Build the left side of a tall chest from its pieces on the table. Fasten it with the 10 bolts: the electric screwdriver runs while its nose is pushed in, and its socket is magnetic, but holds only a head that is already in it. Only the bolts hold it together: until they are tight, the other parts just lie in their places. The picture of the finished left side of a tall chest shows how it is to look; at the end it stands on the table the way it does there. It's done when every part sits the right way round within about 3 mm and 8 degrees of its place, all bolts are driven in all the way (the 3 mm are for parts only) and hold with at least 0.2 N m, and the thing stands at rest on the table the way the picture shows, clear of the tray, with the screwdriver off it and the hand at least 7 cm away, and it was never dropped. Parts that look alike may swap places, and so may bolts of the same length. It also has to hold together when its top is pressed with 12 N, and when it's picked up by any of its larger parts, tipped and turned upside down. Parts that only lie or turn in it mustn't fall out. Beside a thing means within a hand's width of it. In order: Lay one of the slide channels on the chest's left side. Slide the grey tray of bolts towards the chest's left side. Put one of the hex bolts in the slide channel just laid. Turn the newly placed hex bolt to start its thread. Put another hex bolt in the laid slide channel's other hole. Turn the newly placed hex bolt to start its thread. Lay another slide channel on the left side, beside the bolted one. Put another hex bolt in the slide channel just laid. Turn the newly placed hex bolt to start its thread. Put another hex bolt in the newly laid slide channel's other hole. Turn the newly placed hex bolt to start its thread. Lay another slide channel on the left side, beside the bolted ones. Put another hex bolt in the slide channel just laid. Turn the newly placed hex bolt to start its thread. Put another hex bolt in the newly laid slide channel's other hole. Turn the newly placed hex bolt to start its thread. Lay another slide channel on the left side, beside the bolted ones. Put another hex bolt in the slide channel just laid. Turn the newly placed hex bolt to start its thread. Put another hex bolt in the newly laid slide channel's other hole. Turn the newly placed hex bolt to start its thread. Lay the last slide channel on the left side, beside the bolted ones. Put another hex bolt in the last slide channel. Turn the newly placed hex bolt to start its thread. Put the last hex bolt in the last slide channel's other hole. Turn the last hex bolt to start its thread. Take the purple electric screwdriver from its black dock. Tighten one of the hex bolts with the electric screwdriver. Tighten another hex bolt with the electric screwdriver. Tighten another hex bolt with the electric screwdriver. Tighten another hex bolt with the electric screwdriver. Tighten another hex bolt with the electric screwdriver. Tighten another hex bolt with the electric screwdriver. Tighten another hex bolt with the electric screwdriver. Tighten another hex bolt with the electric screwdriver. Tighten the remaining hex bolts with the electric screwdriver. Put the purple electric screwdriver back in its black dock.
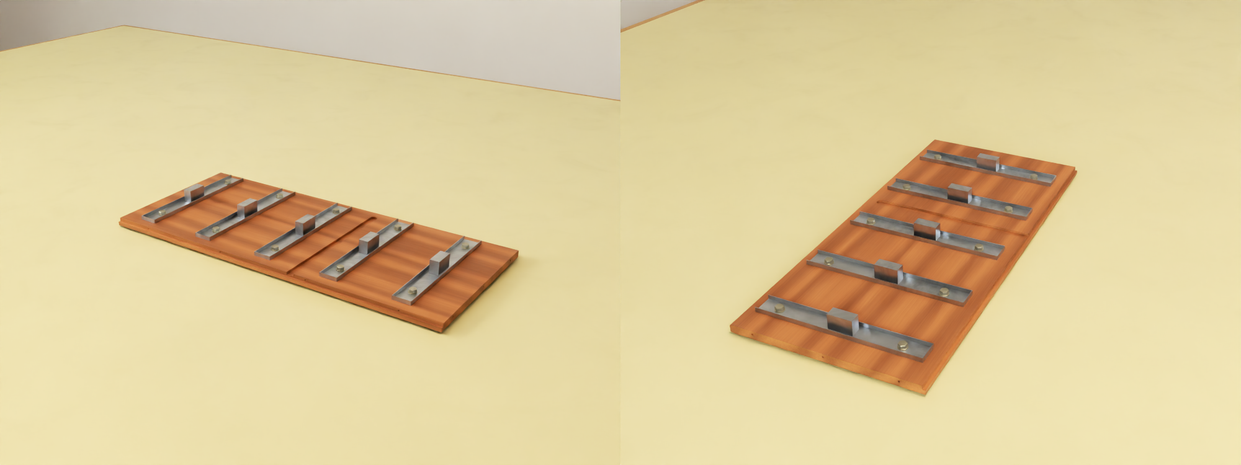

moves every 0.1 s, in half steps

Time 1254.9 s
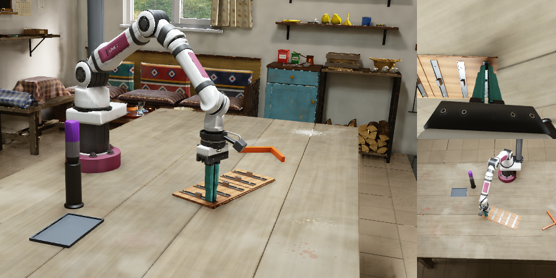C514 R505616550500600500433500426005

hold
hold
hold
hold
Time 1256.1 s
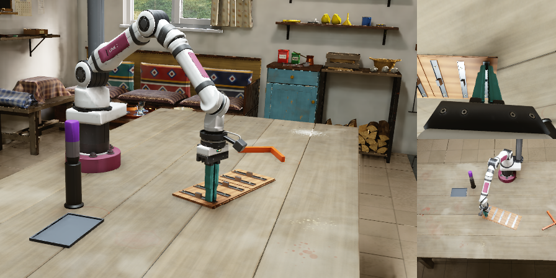C514 R505616550500600500433500426005

hold
hold
hold
hold
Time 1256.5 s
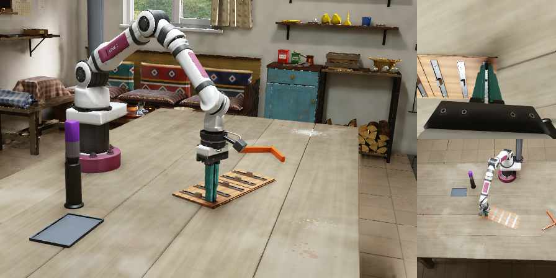C514 R505616550500600500433500426005

hold
hold
hold
hold
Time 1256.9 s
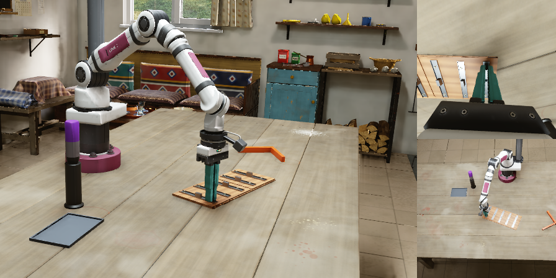C514 R505616550500600500433500426005

hold
hold
hold
hold
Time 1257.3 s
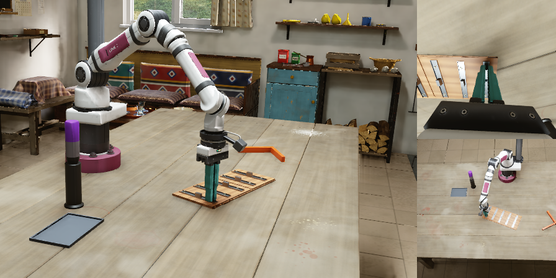C514 R505616550500600500433500426005

hold
hold
hold
hold
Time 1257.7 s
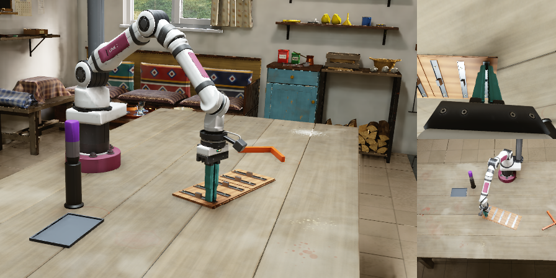C514 R505616550500600500433500426005

hold
hold
hold
hold
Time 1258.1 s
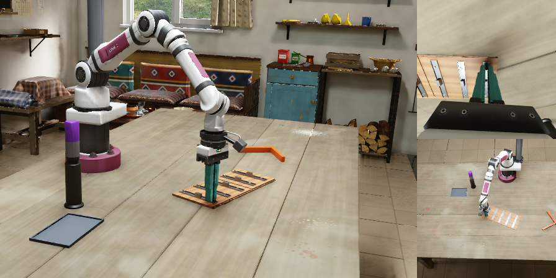C514 R505616550500600500433500426005

hold
hold
hold
hold
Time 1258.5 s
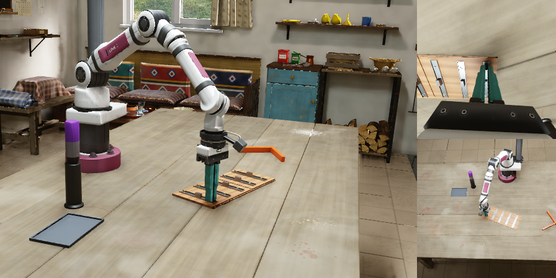C514 R505616550500600500433500426005

hold
hold
hold
hold
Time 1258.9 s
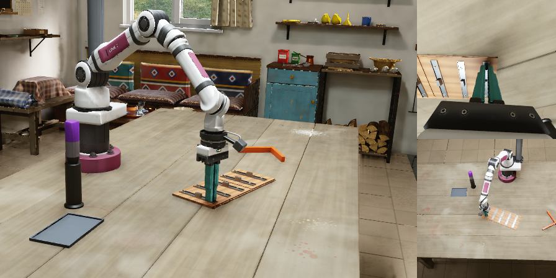C514 R505616550500600500433500426005

hold
hold
hold
hold
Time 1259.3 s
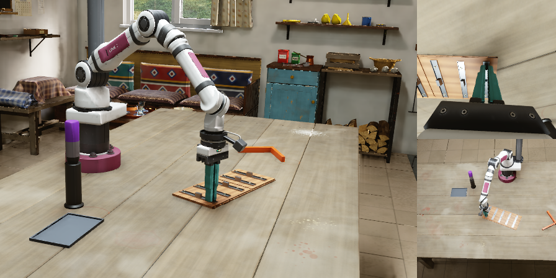C514 R505616550500600500433500426005

hold
hold
hold
hold
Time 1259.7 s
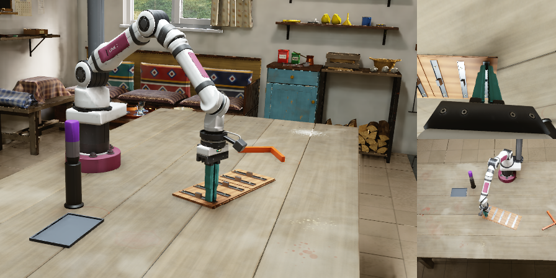C514 R505616550500600500433500426005

hold
hold
hold
hold
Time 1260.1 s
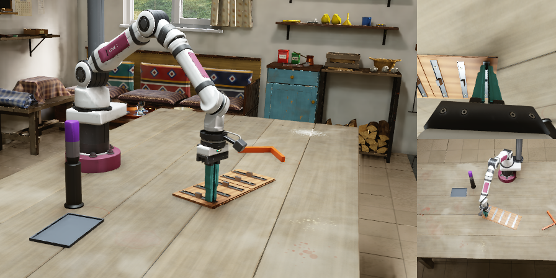C514 R505616550500600500433500426005

hold
hold
hold
hold
